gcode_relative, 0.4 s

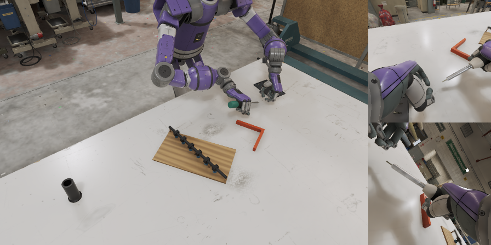R 556 -97 792, 52 -27 -81, 85 30 44, 0, tips 35 63 103, 20 37 69, 6 36 68, -9 33 62. L 503 90 786, -19 -46 -87, -97 -4 23, 1, tips 17 -36 107, 18 -59 107, 6 -45 71, -10 -40 65. Base. Camera 1149 -800 1596, -61 39 -69, 53 85 1

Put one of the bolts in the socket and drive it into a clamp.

T1 G91 G1 X26.0 Y-60.8 Z42.7 A-10.7 B2.1 C-4.9 S0.0
T2 G91 G1 X-32.6 Y48.4 Z24.9 A11.3 B-5.0 C2.0 S4.1
T2 M100 (middle) 0.1 0.3 1.7
